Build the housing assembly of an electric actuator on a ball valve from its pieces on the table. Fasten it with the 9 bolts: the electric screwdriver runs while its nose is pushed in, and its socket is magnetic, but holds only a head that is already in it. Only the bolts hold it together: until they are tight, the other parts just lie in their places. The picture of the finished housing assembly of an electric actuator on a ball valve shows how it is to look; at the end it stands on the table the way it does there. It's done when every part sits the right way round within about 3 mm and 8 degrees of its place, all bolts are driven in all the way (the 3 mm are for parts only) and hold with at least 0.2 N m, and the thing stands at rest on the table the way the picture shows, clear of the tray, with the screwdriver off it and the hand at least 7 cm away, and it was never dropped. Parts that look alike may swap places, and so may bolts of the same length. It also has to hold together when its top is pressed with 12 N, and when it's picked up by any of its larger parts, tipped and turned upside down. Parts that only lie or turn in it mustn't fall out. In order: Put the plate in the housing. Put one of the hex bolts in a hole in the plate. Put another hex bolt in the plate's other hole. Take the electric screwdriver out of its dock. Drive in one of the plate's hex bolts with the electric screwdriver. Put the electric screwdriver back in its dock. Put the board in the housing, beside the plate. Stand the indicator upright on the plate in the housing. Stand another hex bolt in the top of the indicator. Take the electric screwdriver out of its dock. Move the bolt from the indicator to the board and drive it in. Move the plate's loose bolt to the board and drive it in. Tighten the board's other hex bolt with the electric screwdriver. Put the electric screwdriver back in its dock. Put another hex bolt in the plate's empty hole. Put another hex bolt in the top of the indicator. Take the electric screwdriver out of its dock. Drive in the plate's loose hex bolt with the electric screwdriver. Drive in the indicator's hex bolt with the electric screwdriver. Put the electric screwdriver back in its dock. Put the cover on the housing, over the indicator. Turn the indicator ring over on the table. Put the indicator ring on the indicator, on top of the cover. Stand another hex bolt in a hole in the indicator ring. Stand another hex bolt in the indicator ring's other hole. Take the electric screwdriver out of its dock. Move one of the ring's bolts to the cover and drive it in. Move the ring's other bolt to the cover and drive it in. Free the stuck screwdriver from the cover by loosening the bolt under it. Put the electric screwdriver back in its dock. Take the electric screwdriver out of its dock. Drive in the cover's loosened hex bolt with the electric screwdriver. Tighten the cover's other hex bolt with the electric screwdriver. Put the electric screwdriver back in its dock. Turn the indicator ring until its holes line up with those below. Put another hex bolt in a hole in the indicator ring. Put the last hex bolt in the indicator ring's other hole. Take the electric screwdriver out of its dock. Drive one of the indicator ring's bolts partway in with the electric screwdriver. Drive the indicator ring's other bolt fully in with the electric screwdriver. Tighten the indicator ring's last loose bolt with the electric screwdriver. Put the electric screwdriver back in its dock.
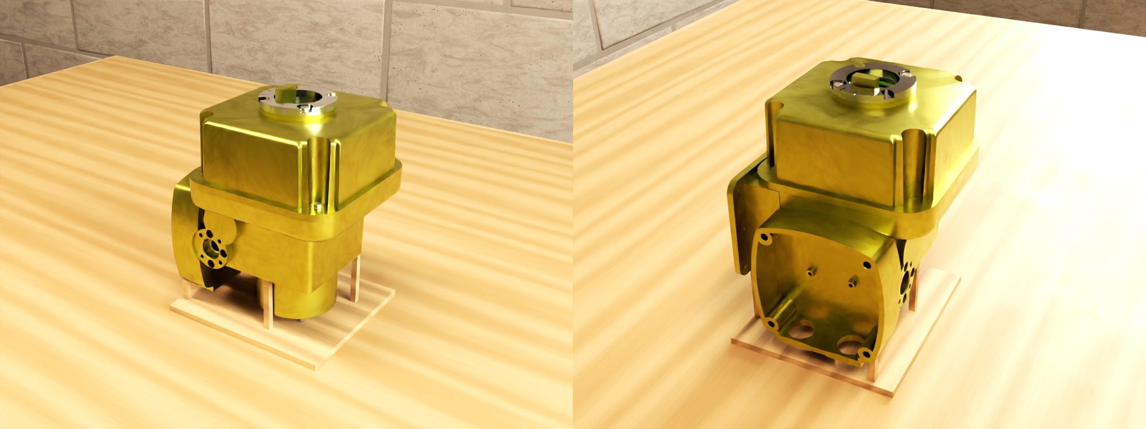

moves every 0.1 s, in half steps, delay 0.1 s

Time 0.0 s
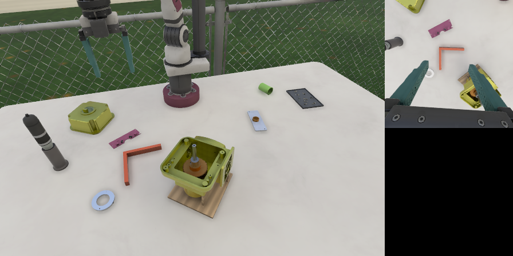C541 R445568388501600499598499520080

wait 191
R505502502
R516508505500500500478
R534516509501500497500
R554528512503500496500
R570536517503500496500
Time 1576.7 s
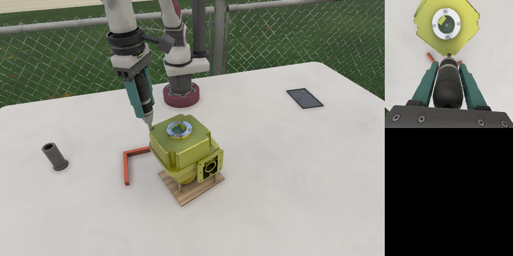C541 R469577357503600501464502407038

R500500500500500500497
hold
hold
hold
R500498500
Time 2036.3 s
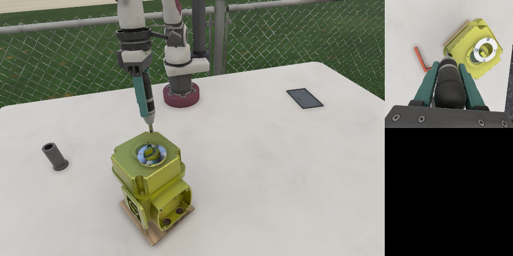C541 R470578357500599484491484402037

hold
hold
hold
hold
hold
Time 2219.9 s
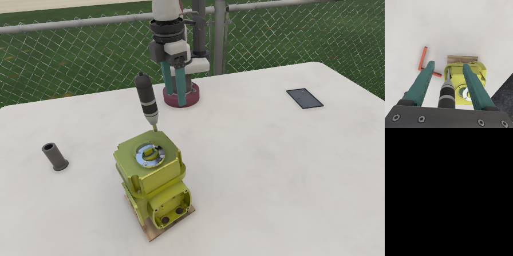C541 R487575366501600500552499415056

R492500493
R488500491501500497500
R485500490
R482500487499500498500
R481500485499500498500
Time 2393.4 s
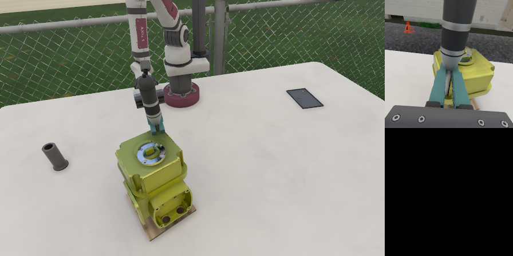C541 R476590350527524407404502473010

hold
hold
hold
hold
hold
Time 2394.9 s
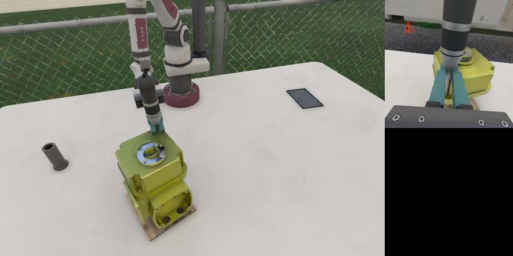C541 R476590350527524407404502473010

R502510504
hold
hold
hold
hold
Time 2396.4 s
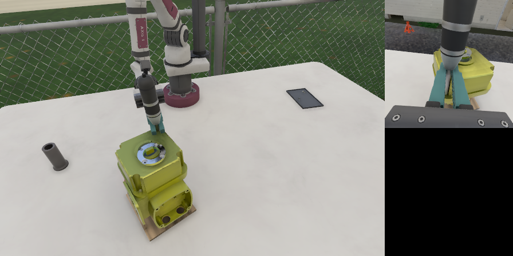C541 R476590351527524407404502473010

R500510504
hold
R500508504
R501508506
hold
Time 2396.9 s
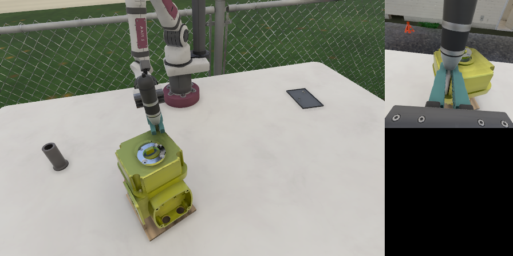C541 R476590351527524407404502473010

hold
R501510506
hold
hold
hold
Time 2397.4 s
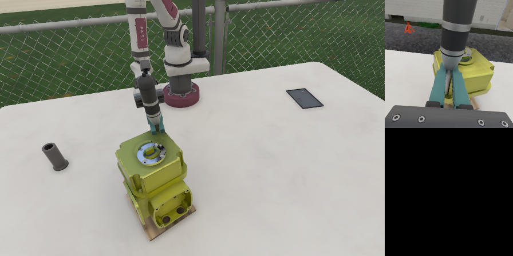C541 R476590351527524407404502473010

hold
hold
hold
hold
hold
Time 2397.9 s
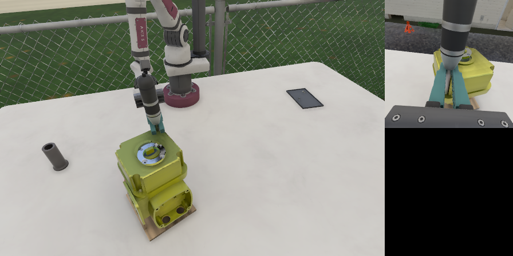C541 R476590351527524407404502473010

hold
hold
hold
hold
hold
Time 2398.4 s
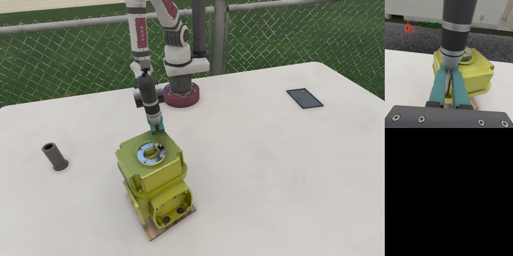C541 R476590351527525407404502473010

hold
hold
hold
hold
hold
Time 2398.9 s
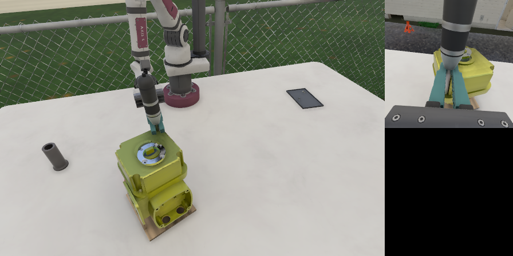C541 R476590351527525407404502473010

hold
hold
hold
hold
hold
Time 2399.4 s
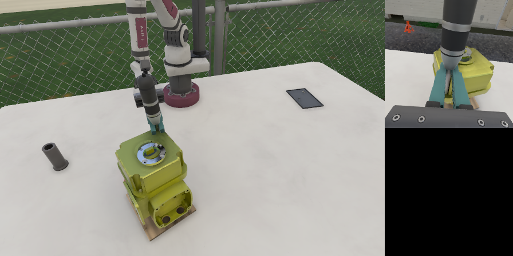C541 R476590351527525407404502473010

hold
hold
hold
hold
hold
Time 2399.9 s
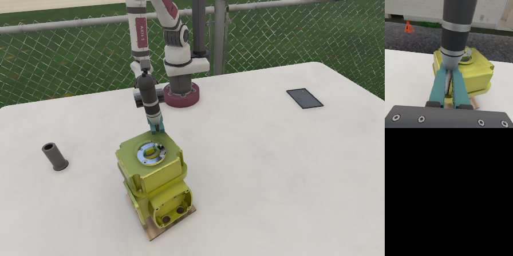C541 R476590351527525407404502473010

hold
hold
hold
hold
hold
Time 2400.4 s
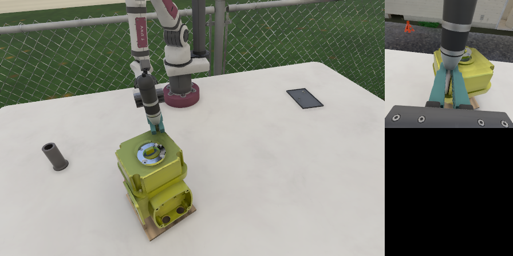C541 R476590351527525407404502473010

hold
hold
hold
hold
hold
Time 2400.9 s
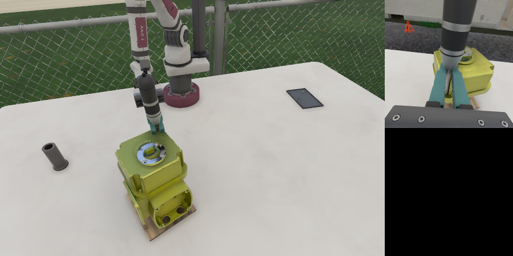C541 R476590351527525407404502473010

hold
hold
hold
hold
hold
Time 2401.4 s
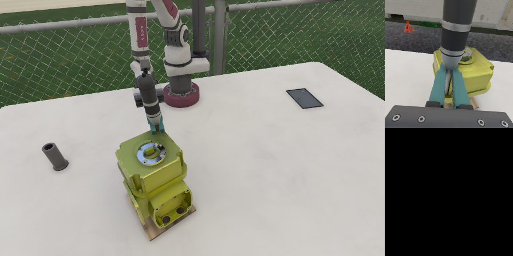C541 R476590351527525407404502473010

hold
hold
hold
hold
hold
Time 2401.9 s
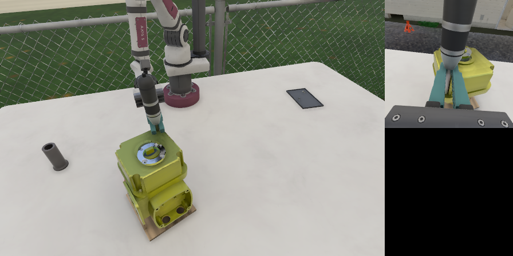C541 R476590351527525407404502473010

hold
hold
hold
R502508504505500504500
hold
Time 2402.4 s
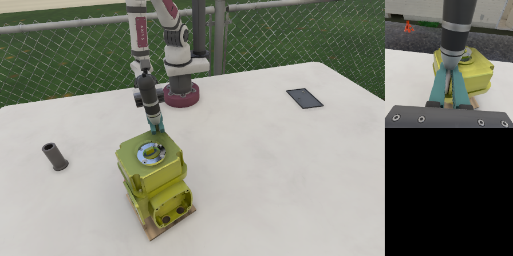C541 R476590351526525407404501473010

R503508501504498503500
R503508501502500504500
R503508501502500504500
hold
hold
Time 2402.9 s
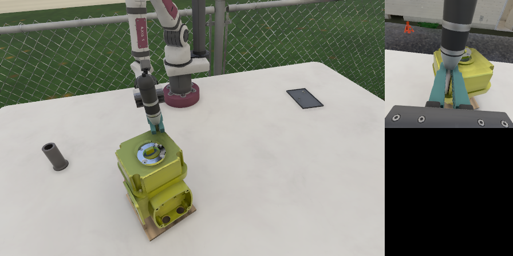C541 R476590351527524407404502473010

hold
hold
hold
hold
hold
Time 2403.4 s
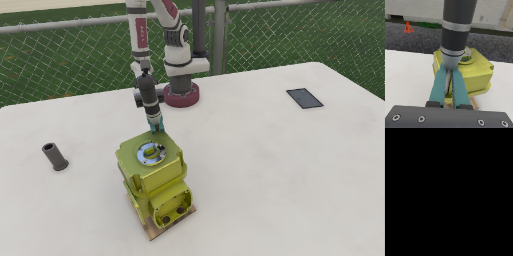C541 R476590351526524407404501473010

hold
hold
hold
hold
hold
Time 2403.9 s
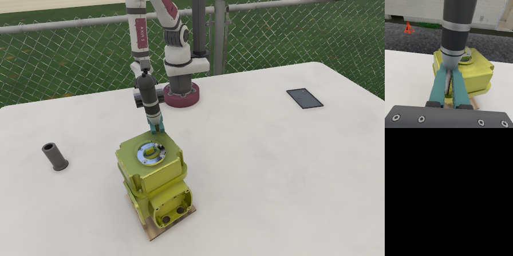C541 R476590351527524407404502473009

hold
R503508501502498504500
hold
R503506501501500502500
R503506501499500503500
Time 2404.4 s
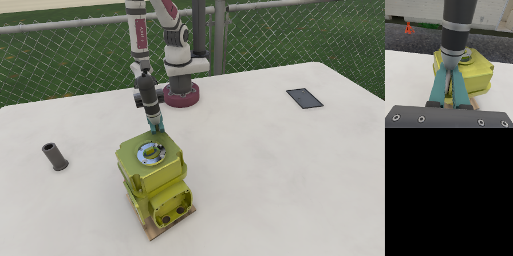C541 R476590351527523407404502473009

R504506498
hold
hold
hold
hold
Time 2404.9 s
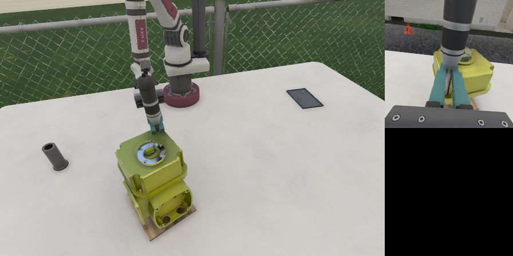C541 R476590351527523406404501473010

hold
hold
hold
hold
hold
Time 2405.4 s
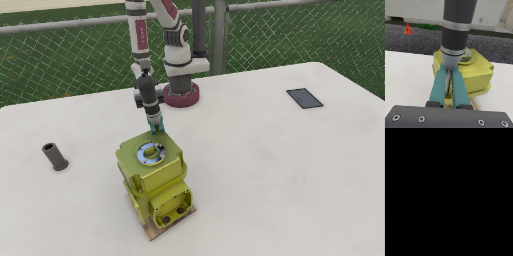C541 R476590351527523406404501473009

hold
hold
R502506499502500504514
R503506501502500504508
hold
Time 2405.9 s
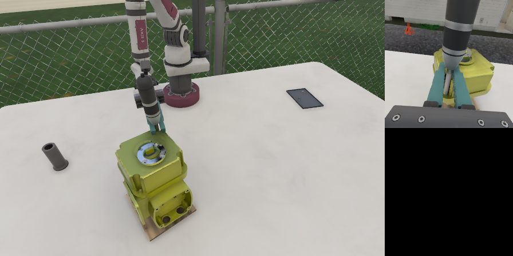C541 R476590351527522406404501473023

hold
hold
hold
hold
hold
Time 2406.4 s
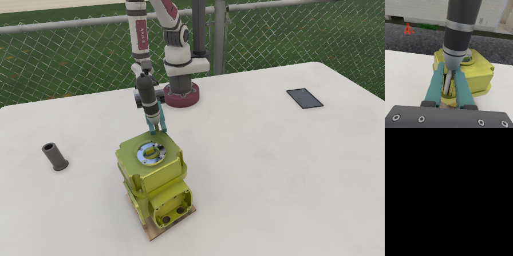C541 R476590351527522406404500473018

hold
hold
hold
hold
hold
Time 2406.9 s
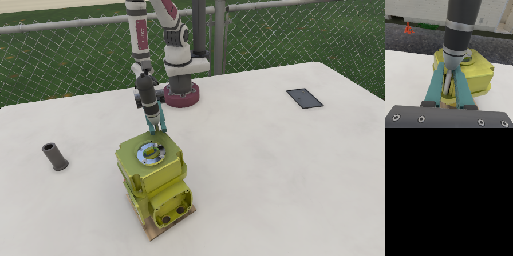C541 R476590351527523406404500473017

hold
R500506500502500499500
R500506500500500500500
R499506503499500498500
R499506503499500498500
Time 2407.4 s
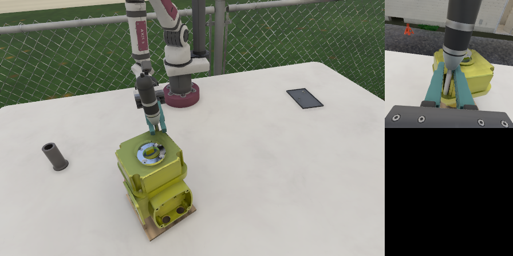C541 R476590351527520406404500473017

R501506502499500498500
R500506500497500499500
hold
hold
R501506502
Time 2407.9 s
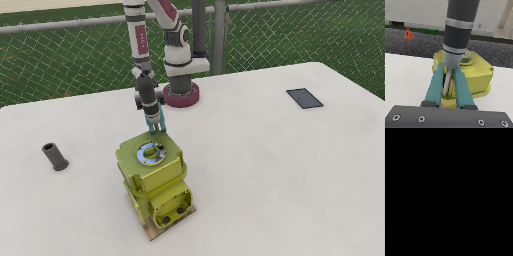C541 R476590351527517405404500473017

hold
hold
hold
hold
hold
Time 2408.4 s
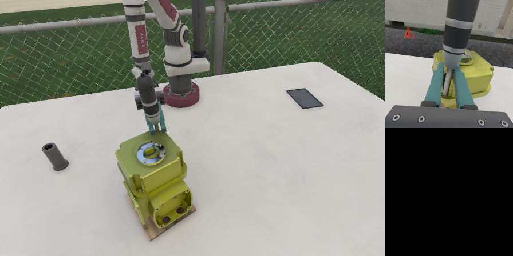C541 R476590351527518405404500473017

hold
hold
hold
hold
hold
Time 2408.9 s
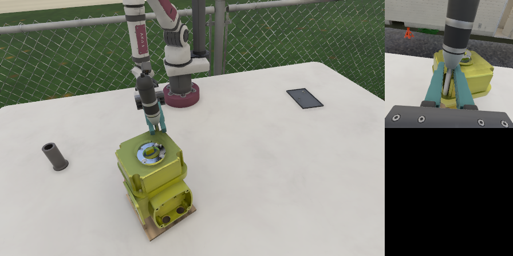C541 R476590351527518405404500473017

hold
hold
hold
hold
hold
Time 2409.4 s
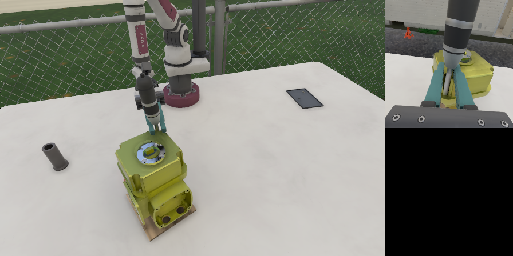C541 R476590351527518405404500473018

hold
hold
hold
hold
hold
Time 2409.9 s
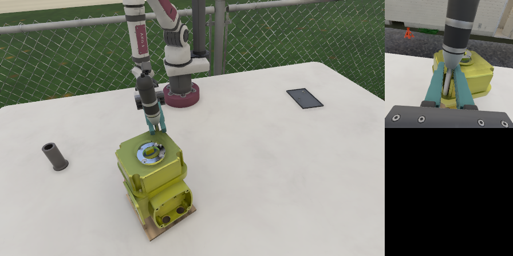C541 R476590351527518405404500473018

hold
hold
hold
hold
hold
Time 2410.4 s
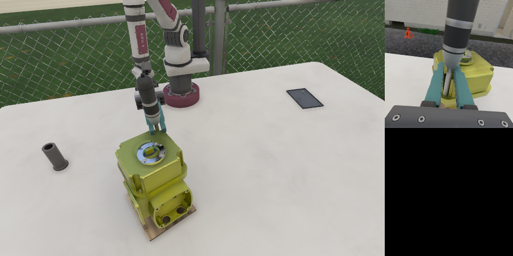C541 R476590351527517405404500473018

hold
hold
hold
hold
hold
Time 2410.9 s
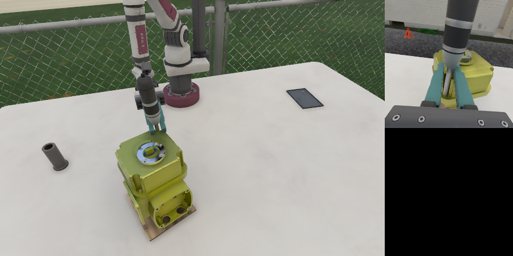C541 R476590351527517405404500473017

hold
hold
hold
hold
hold
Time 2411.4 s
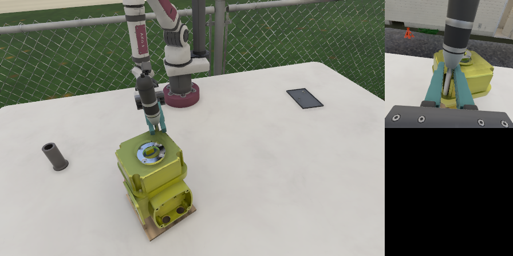C541 R476590351527517405404500473018

hold
hold
hold
hold
hold
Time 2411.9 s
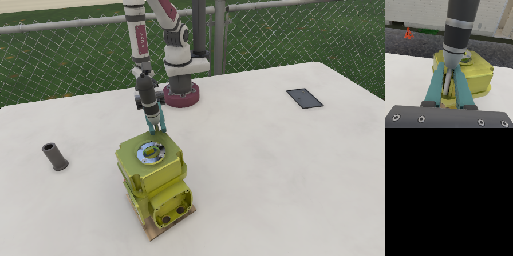C541 R476590351527517405404500473017

hold
hold
hold
hold
hold
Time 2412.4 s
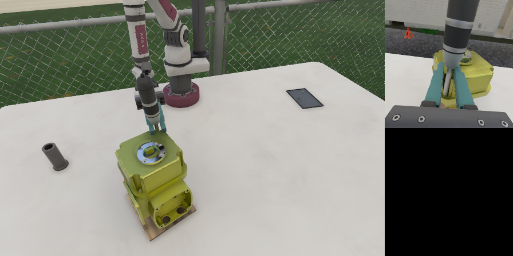C541 R476590351527517405404500473017

hold
hold
hold
hold
hold
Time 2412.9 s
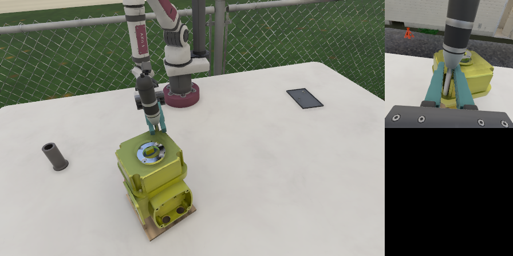C541 R476590351527517405404500473018

hold
hold
hold
hold
hold
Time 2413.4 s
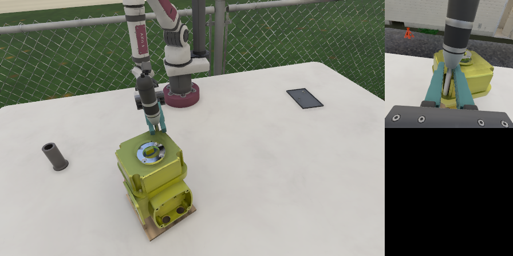C541 R476590351527518405404500473018

hold
hold
hold
hold
hold
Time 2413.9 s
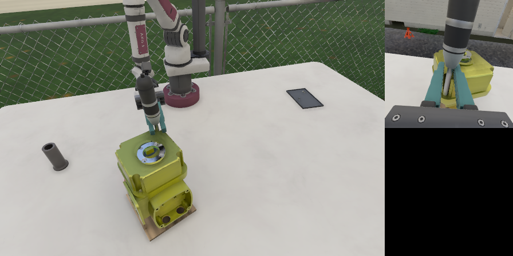C541 R476590351527517405404500473018

hold
hold
hold
hold
hold
